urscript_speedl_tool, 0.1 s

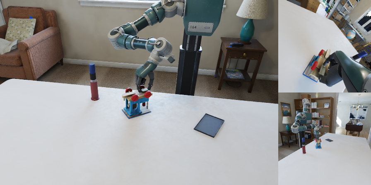R 35 542 947, 1 100 -2, -89 0 -46, 23, tips 15 21 124, 15 73 126, 7 44 74, -10 40 66, -21 39 60. Base. Camera 662, 1 51 86, 100 -1 0

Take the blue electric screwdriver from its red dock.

speedl(in_tool([0.000, 0.004, -0.004, 0.00, 0.00, 0.00]), a=5)
rq_move(195)
set_thumb([0.000, 0.000, 0.000])
set_index([0.000, 0.000, 0.000])
set_middle([0.000, 0.000, 0.000])
set_ring([0.000, 0.000, 0.000])
set_little([0.000, 0.000, 0.000])
set_base([0.000, 0.000, 0.00])
